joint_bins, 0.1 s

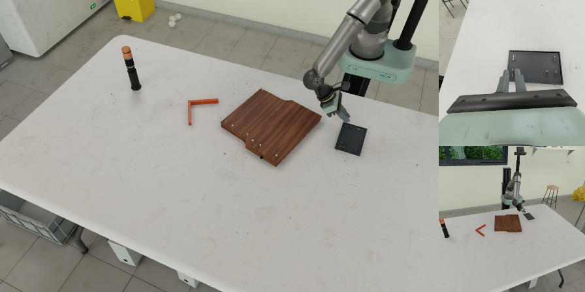R joints 3 42 -17 97 52 76 35, 544 11 812, -10 69 -72, 99 15 0, 12. Torso joints 401. Base. Camera 1635 2 1849, -56 -29 -77, -42 91 -3

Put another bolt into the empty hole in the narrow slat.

130 130 131 128 132 129 125 28 128 128 128 128
